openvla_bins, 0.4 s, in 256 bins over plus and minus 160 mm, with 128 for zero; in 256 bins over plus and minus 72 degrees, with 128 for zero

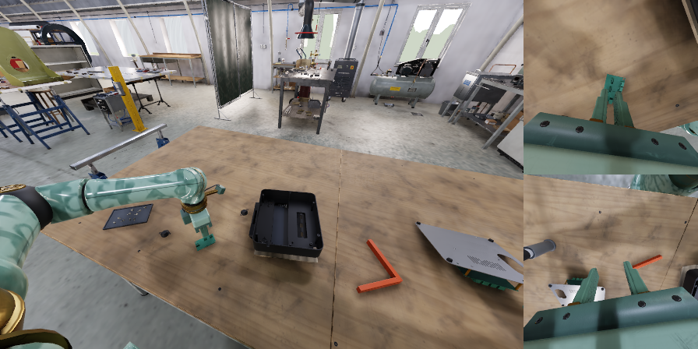R 454 212 267, 0 79 61, -100 -3 3, 46. L -191 186 579, -1 79 61, 51 53 -68, 12. Base. Head 22 38. Camera 555, 0 -79 -61

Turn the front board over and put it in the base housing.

128 128 128 128 128 128 106 127 145 140 128 128 128 28 128 128 128 128 128
